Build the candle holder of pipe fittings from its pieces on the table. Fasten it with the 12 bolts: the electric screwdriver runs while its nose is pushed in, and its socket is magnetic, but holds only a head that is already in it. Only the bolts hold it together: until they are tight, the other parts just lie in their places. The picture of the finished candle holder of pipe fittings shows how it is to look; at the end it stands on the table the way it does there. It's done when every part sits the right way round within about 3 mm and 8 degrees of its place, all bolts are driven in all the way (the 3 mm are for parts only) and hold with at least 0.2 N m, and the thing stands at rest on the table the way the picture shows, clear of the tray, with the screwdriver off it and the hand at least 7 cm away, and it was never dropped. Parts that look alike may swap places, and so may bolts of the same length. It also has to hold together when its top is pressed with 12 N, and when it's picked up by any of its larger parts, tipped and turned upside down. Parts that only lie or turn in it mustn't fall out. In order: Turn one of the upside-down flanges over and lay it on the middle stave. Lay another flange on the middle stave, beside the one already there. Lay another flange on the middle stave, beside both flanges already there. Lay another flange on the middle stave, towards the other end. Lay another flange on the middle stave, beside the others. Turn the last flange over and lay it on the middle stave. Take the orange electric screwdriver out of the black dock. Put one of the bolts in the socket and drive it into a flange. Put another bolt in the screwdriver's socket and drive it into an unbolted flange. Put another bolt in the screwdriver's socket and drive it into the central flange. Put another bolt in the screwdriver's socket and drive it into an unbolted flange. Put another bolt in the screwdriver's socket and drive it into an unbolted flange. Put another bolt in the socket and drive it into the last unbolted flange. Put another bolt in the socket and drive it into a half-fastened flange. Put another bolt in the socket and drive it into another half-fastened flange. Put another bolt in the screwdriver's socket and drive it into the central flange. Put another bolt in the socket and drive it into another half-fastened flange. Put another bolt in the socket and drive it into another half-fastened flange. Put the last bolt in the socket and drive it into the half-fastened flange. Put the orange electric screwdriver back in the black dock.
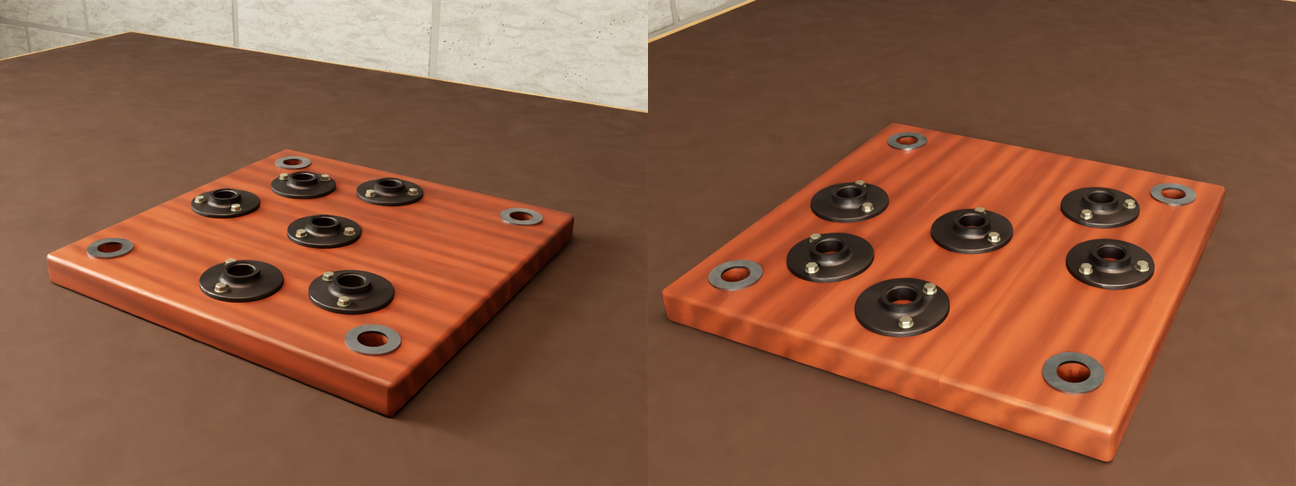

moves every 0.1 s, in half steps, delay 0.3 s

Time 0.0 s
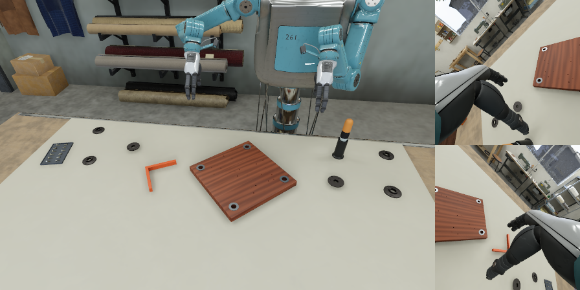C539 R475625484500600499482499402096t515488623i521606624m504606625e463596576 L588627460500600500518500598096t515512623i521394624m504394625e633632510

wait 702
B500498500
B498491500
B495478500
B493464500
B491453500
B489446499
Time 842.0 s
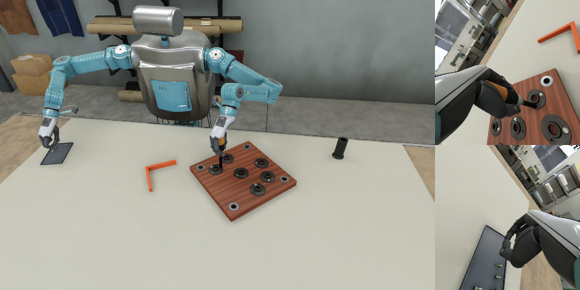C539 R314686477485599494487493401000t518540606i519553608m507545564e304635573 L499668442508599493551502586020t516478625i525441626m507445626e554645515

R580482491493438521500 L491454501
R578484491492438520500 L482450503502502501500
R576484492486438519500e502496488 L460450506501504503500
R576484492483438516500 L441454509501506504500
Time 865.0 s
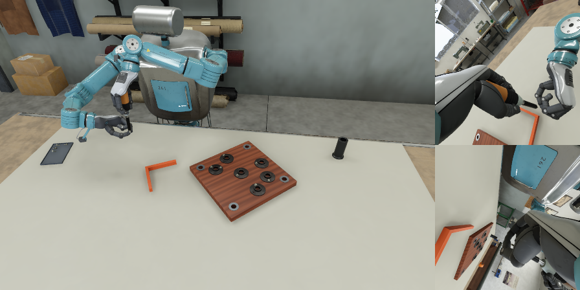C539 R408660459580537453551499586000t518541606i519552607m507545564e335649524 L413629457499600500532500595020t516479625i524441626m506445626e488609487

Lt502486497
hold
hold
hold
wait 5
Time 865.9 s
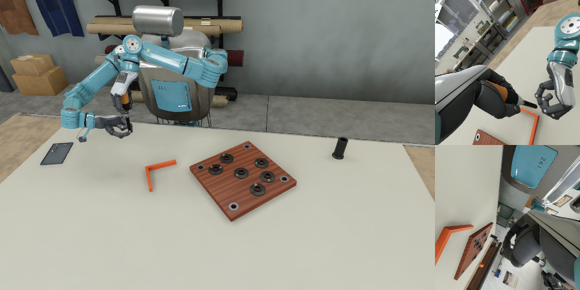C539 R408660459580537453551499586000t518541606i519552607m507545564e335649524 L413629457499600500532500595020t516479625i524441626m506445626e488609487

hold
hold
Lt501486497
hold
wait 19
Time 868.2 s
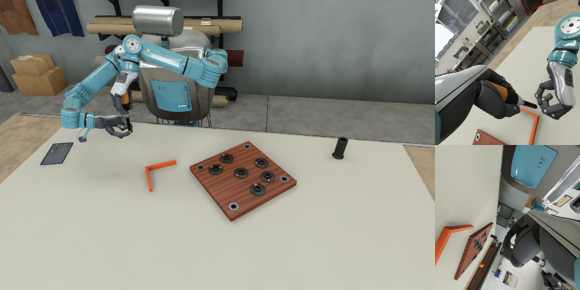C539 R408660459580537453551499586000t518541606i519552607m507545564e335649524 L413629457499600500532500595020t515479625i524441626m506445626e488609487

Lt502486497
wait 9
R495502503502504501500 L506500500
R488502505503510503500 L515502500e519496500
R474506509505522506500 L533508502500502500500e540494500
R460510515510534509500 L554512502499504497500
R446512519513546512500t500499500i500502500m500500502 L573520502499504497500
R435514520517556514500t500493501i499508501m500498504 L585526501499506497500
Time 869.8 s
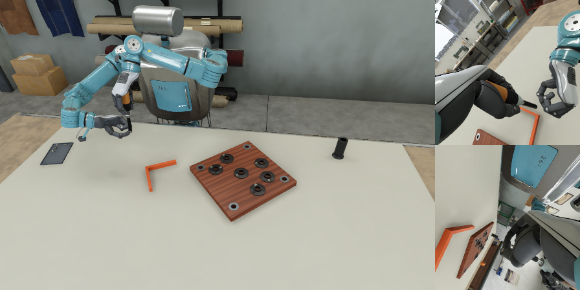C539 R407661459578538450554499584000t518541606i519552607m507545564e333650526 L414630457499600500532500595020t515479625i524441626m506445626e490609487

R431512520520560510500t500489502i499511501m499499508 L594528502499506496500
R430510522522560509500i499510501m500500504 L596526503499506496500e593522517
R430510522523560507500t500494500m500500503 L596526501499506496500
R431510520523560507500t500498499m500500502e459450563 L598528501499506496500
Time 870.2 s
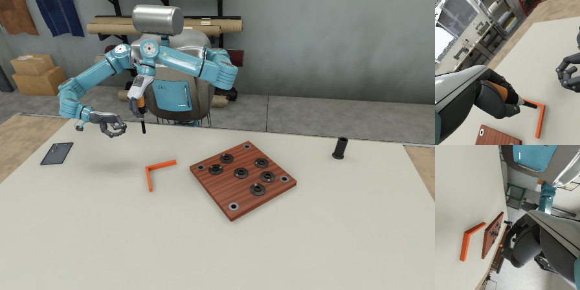C539 R395663462555550432579498562000t518540606i519554607m507544566e319648540 L429634457500600498536501593020t515479625i524441626m506445626e505613486

R429510520524560503500m500500504 L598528501499506497500
R429510520525560500500 L598526501501506498500
R429512518525560495500 L596526501499506496500
R426510517524562491500 L596528501499506496500
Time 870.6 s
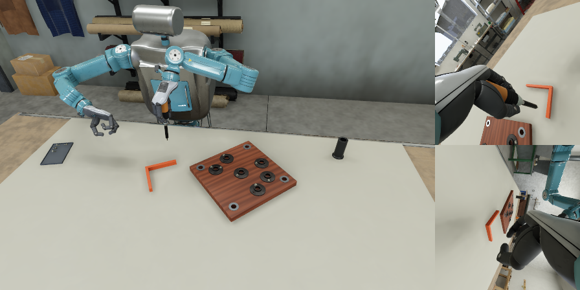C539 R378666467518564425598496521008t518530607i518564608m507543571e309639555 L450640456503600497540502592020t515479625i524441626m506445626e526618491

R424510514523562488500 L596528501499504496500
R424510514523562488500 L597526503499504497500
R424510514523562488500 L597528503499506497500
R424510514521562488500 L597528503499506496500
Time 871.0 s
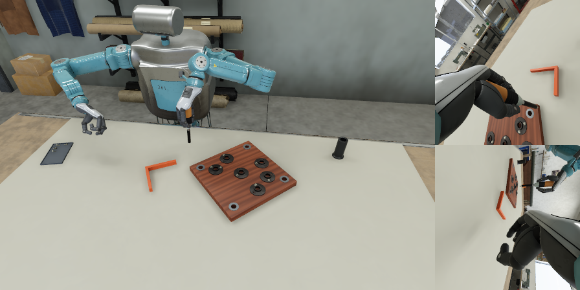C539 R362669471490576436597492475009t518530606i518564608m507544574e305633566 L471647456505600495544502590020t515479625i524441626m506445626e544624502

R425512512521562486500 L596528503499506496500
R423512512519562485500 L590528501499506497500
R423512512516560482500 L573530500499504497500
R422512514510560480500 L556530503499502497500
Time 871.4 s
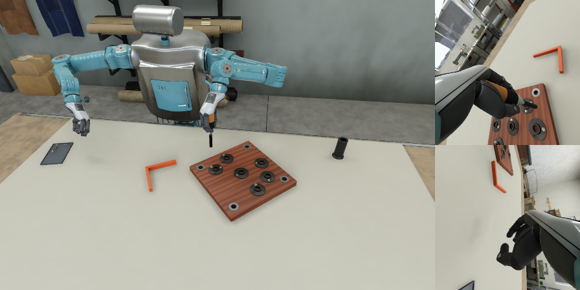C539 R345672476473587458575491434009t518530606i518564608m507544574e304632572 L492653456507600494548502588020t515479625i524441626m506445626e559627517

R420512515507562479500 L533528502
R420514515505562476500 L516524501
R422522514503560476500 L506516500
R426530515501560477500 L502506501
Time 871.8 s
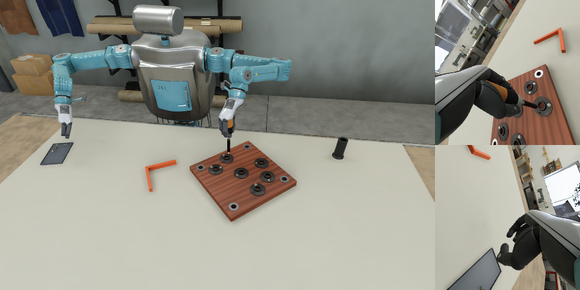C539 R329675479472594482537493407009t518530606i518564608m507544574e303631576 L508660456509599492551502586020t515479625i524441626m506445626e566627531

R435540515498560479500 L500500500
R444544512496556478500
R455542511495548482500
R465536510495536488500
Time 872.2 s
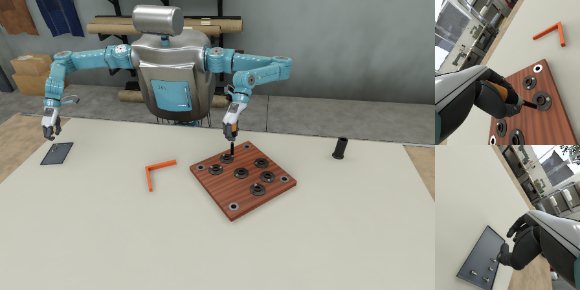C539 R313679483484599494491493401009t518530606i518564608m507544574e303630580 L511664456509599492551502586020t515479625i524441626m506445626e567627533

R479522506498522493500
R491510501499510496500
R498504499
hold
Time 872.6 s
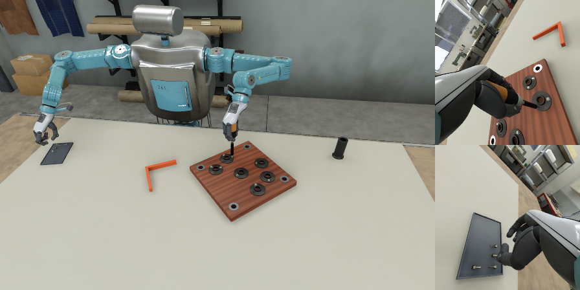C539 R303688486496600495456494410009t518530606i518564608m507544574e303631582 L511664456509599492551502586020t515479625i524441626m506445626e567627533

hold
R500500500
hold
hold
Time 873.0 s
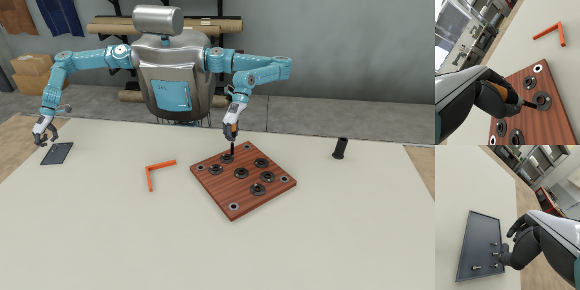C539 R302690486498600495452494412009t518530606i518564608m507544574e303631582 L510664456509599492551502586020t515479625i524441626m506445626e567627533

hold
hold
hold
hold
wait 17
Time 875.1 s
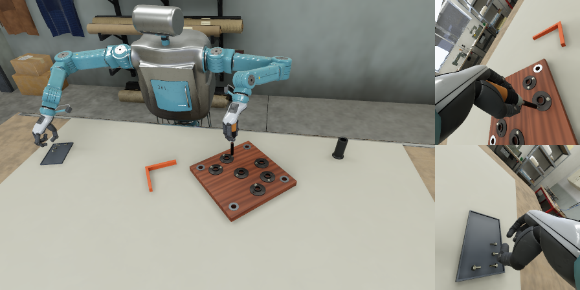C539 R302690486498600495452494412009t518530606i518564608m507544574e303631582 L510664456509599492551502586020t515479625i524441626m506445626e567627533

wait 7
L497502501
L497504501
L500506500500502500500
L500506500
L499506502
L499508502
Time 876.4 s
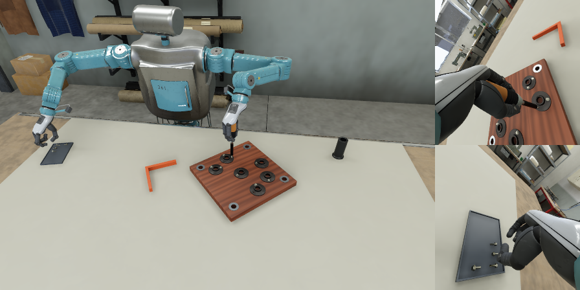C539 R302690486498600495452494412009t518530606i518564608m507544574e303631582 L510664456509599492551502586020t515479625i524441626m506445626e567627533

L500508500
L500508500
L500508500
L500506500
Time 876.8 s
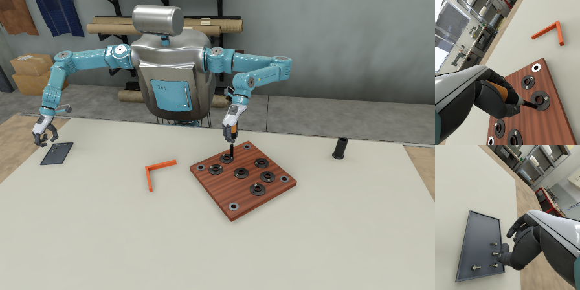C539 R302690486498600495452494412009t518530606i518564608m507544574e303631582 L510666457509599492551502586020t515479625i524441626m506445626e567627533

L500498500
hold
hold
hold
